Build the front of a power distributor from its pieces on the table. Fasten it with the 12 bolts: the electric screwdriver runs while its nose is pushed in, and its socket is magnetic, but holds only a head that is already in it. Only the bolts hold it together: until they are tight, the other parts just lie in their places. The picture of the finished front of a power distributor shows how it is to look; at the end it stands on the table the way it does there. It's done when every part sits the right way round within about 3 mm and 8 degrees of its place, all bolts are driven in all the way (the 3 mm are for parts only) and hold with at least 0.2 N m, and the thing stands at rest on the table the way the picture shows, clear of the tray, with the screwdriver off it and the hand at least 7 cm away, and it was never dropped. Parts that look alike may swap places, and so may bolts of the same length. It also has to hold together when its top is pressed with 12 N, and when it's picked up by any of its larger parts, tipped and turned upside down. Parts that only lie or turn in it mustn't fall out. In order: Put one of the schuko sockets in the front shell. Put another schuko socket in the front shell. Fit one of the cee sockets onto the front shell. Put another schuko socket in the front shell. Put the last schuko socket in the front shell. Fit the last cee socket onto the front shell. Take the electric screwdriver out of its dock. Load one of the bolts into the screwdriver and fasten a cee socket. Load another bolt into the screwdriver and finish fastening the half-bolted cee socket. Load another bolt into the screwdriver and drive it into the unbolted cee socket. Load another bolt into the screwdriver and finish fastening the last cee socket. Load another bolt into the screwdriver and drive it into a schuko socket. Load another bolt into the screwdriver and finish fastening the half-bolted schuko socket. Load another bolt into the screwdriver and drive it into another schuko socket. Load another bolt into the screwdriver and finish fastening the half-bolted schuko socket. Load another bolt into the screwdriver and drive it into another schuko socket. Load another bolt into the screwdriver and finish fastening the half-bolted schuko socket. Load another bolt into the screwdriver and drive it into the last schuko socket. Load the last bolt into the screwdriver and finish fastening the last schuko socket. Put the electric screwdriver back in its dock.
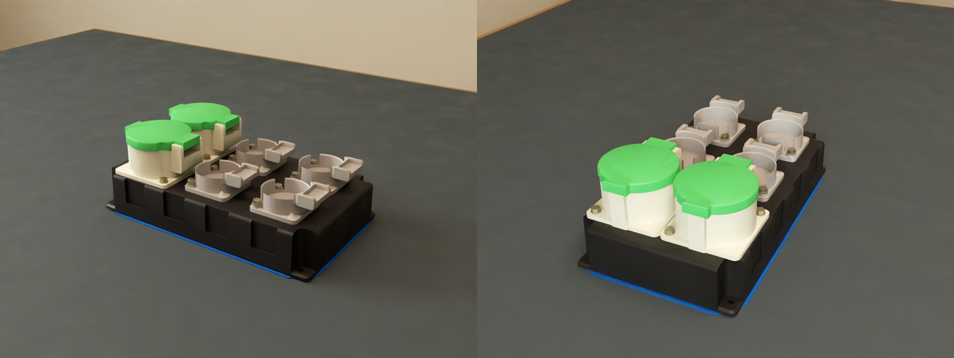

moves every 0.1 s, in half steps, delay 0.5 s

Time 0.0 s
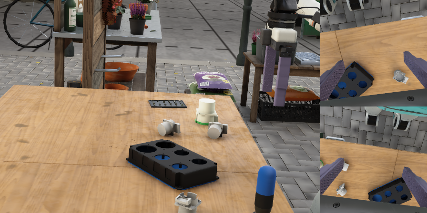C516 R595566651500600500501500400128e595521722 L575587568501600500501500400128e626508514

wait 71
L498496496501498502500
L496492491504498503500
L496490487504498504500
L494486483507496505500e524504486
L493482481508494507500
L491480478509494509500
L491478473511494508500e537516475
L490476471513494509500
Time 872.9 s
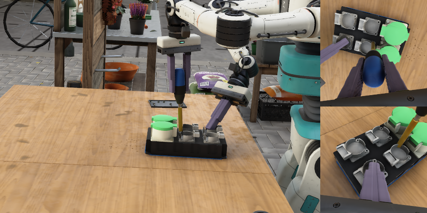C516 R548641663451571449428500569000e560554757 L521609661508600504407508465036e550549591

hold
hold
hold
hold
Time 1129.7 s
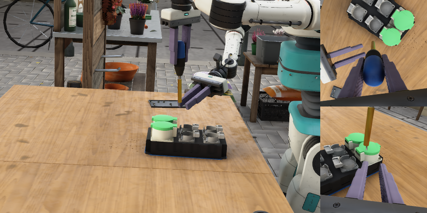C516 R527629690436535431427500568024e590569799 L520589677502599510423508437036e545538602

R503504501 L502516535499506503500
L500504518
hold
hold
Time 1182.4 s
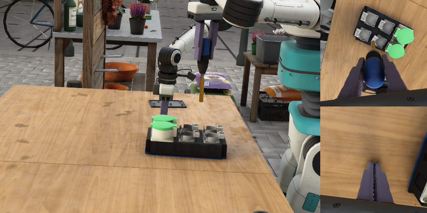C516 R511655698496600500501500400003e560559749 L538582662498600508414502449036e553534584

hold
R501500502
R501494502
R501484502
R502474499497504499500
R502470499491510500500
R502476499487516500500
R504484498482520500500 L500498500
R504492496478524500500
R504496496477526498500
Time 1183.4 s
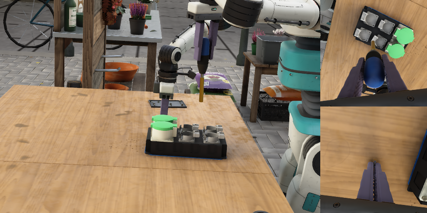C516 R511653698496600500500500400003e560558750 L538582662498600508414502449036e553534584

R505496497476526496500
R505496497476526496500e514506547
R505496497475526495500
R504494498475526495500
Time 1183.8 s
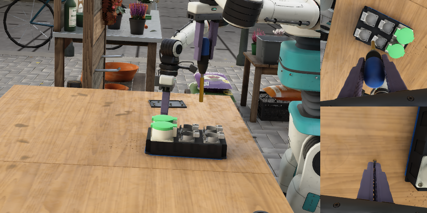C516 R512648697495599490487489401003e561556757 L538582661498600508414502449036e553534584

R504494498475526495500
R505496497476524492500
R504496498475524490500
R505496497475524490500
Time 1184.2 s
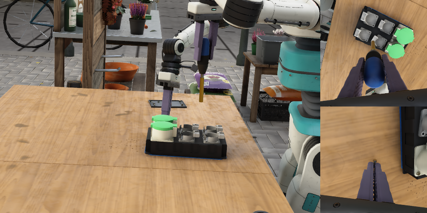C516 R513648697494596473468473409003e564558767 L538582661498600508414502449036e553534584

R505496497477524489500
R505494497476522487500
R505494497473522486500
R506496499475522486500
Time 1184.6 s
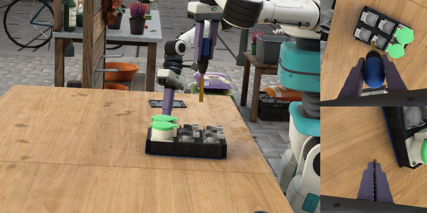C516 R514646696492590457450460424003e568561776 L538582662498600508414502449036e553534584

R506496499475520486500
R504494498475520486500
R503494501474520484500
R504494500473518482500
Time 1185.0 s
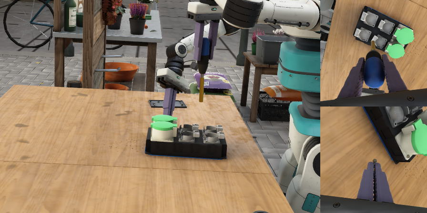C516 R515645696491582443434452442003e573566782 L538582661498600508414502449036e553534584

R506494499473516482500
R504494500475516481500
R504494500475516481500
R505494497474514479500e517520498 L497498504
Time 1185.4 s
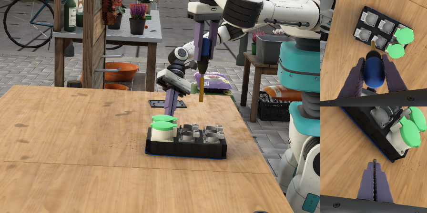C516 R516644695490570430421452463003e579572786 L538582661498600508414502449036e553534584

R504494500474514479500 L491500513500504500500
R504494500476512478500 L478504529501506502500
R504494500476512478500 L464508549501510502500
R506494499473510478500 L452512566501514502500
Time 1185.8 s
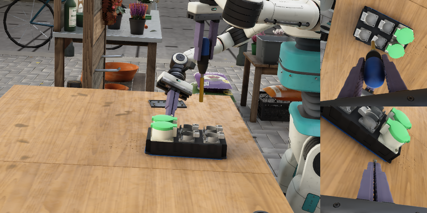C516 R517643695489557419411459483003e584579787 L538582661498600508414502449036e553534584

R505496502473510478500 L448520575502516504500
R504494500475508477500 L447528578502516504500
R504492494476506478500 L450536574502516504500
R503494487480504481500e509528469 L454540565502514504500
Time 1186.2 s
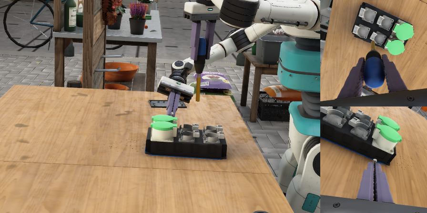C516 R518642695489543410404472499003e588583786 L535583666497600508413502451036e551534587

R502498477487504487500 L467540550502510504500
R499500471492502493500e504520471 L478534533502508504500
R498498474 L488524517
R497500481499500498500 L496514504
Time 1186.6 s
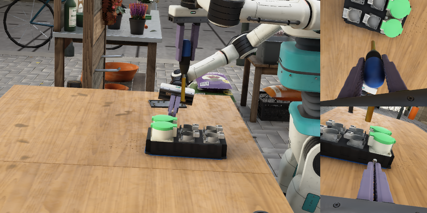C516 R519640695488527404401490509003e591589783 L524588682498600509407501462036e545536603

R500500491 L501504502
hold
hold
hold
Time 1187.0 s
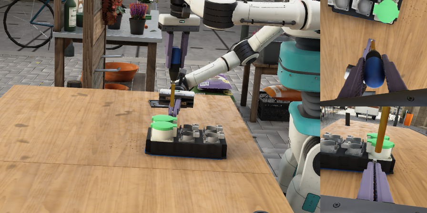C516 R519640690488518402401499512003e592594777 L517597692497599510405500469036e543540614

hold
hold
R500500500
hold
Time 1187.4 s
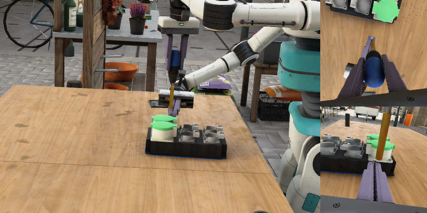C516 R519640689488518402401500512003e591595775 L517598692496599510405500469036e543541614

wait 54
L503500492500490500500
L507504479502478499500
L505506479502470499500
L502506490500468500500e501498493
L502508499499466498500
L501506502500466500500
L500502500500500500500
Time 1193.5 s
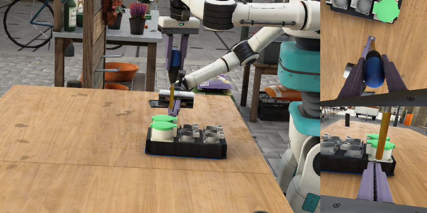C516 R519640689488518402401500512003e591595775 L517598692496599510406500466036e543541614

L500502500500548500500
R500498500 L500500500500576500500
L500500500500582500500e500496500
L502500499500584500500
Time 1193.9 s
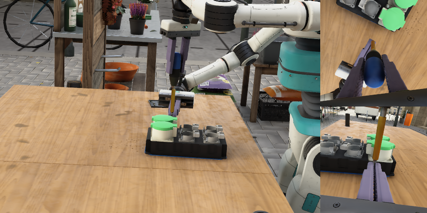C516 R519640689488518402401500512003e592595776 L518600689494599509416501445036e543542611

L502500499501584502500
L503500501500582500500
L502498504500580500500
L501498502500534500500
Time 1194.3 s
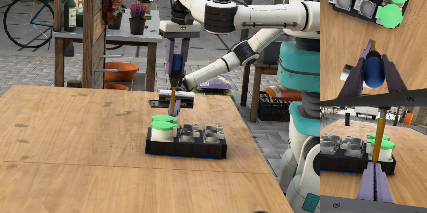C516 R519640689488519402401500512003e592595776 L518601689497599511405501468036e543543611

L500498500500468500500e500494491
Re502502499 L499498498500428500500
L499496498500416500500e502498486
Re499492494 L501496497500416500500
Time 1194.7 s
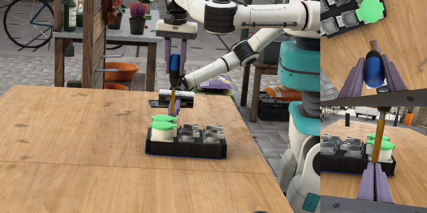C516 R519639689488518402401500512002e591594775 L518601689504599511404500529036e543543612

L502502499500418500500
L498496501500418500500
L500500500499416498500
L498498501500416500500
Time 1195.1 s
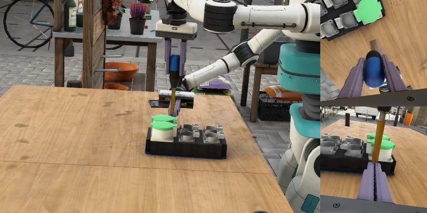C516 R519640689488518402401500512002e592596776 L518601690502599511402500520036e543542612

L500498500500420500500
L499498498500466500500
L500500500500532500500
L502500499500568500500
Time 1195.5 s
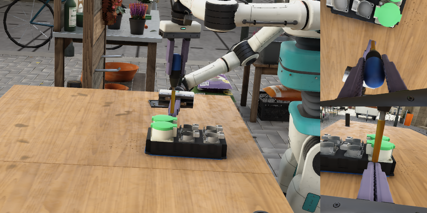C516 R519640689488518402401500512002e591595775 L518601689495599510409500459036e543541610

L503502501500570500500
L501502502500546500500
L500500500500518500500
L500500500
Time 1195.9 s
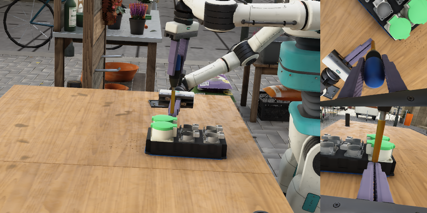C516 R519640689488518402401500512003e592595775 L518601689492599507439500421036e543541612

hold
hold
hold
hold
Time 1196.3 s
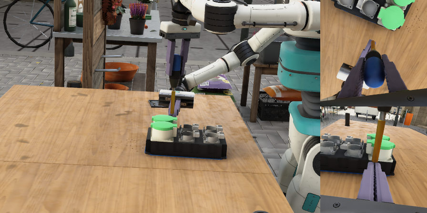C516 R519640689488519402401500512002e592595775 L518601689495599510411500455036e543542611

hold
hold
hold
hold
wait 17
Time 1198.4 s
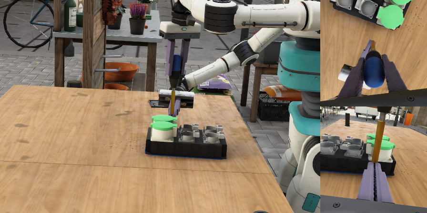C516 R519640689488519402401500512002e592595775 L518602689495599510410500456036e543542611

hold
R500498500500500500515
R500500500500500500509
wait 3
R502500504 L500494500
R503500510 L501488497
R501498524505500502500 L502480490499502498500
R498496541512500501500 L502472481495506494500
R495492558521500501503 L503466470490510489500
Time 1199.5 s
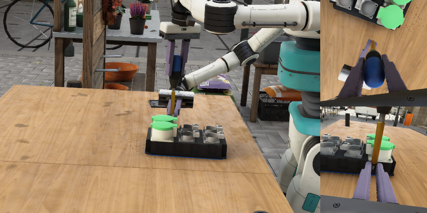C516 R519640689488519402401500512011e592595775 L518602689496599510410500456036e543543611

R493492571528498502500 L504464458487512487500
R493492575530498503500 L506476453485512487500
R491494576532498502496 L506492457487512487500
R490496579534496501500 L505512469490510489500
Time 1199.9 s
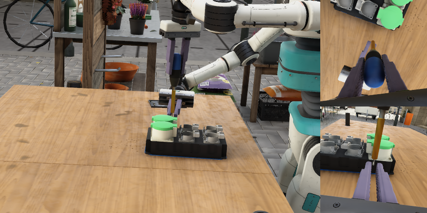C516 R519639691488520403401499512011e592594777 L518600688496599510410501457036e543542610

R489498581535496503500e486444536 L502530481
R489502581535496503500 L502538490497502499500
R488504580534496501500 L501534497
R488504580533494499500 L501526502
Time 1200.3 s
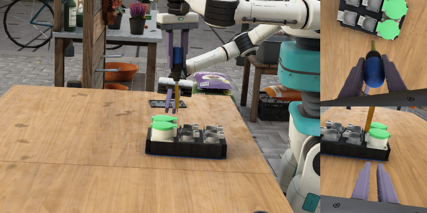C516 R517638706488538408401496511014e593586788 L519594680506600501407506464036e543538610

R489504581534494501500 L500516500
R492506582536496500500 L500506500
R492508582536496500500
R489510581533494499500
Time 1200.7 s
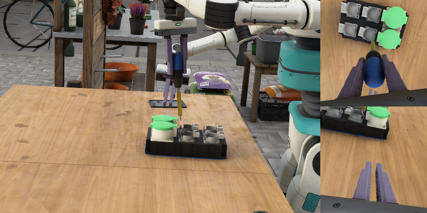C516 R515637723489560421401492507010e592575797 L520599675511599495406509468036e544540610

R490512583533494499500e482470500 L500498500
R492512582535494498500 Le500492500
R492514582535494498500
R493516580535492498500
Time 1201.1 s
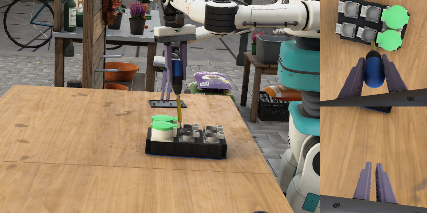C516 R513639741492578438400491501010e589567800 L520603675511599495406509468036e544543610

R492520582535494498500
R491518580532494497500
R491518576530494498500
R493518568528494497500
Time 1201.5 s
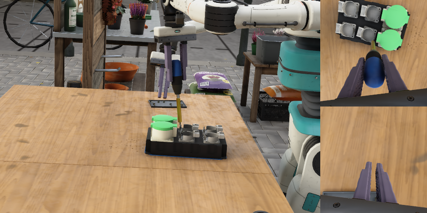C516 R511641759495591459400492495010e586560800 L520603675511599495406509468036e544542610

R495518558523496497500
R494514543520498499500
R496508529513498500500
R496502515506498499500
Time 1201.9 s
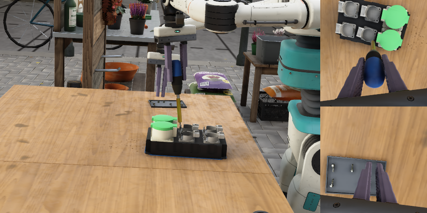C516 R509645777498598483401496488010e583558797 L520604675511599495406509468036e544542610

hold
hold
R500500500
hold
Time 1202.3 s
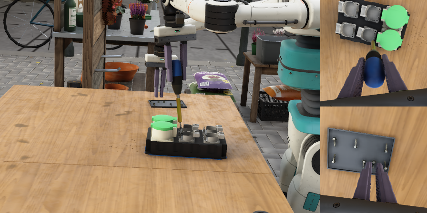C516 R508649790500600500401500484010e580558794 L520603675511599495406509468036e544542610

hold
R500496500 L500492500
hold
hold
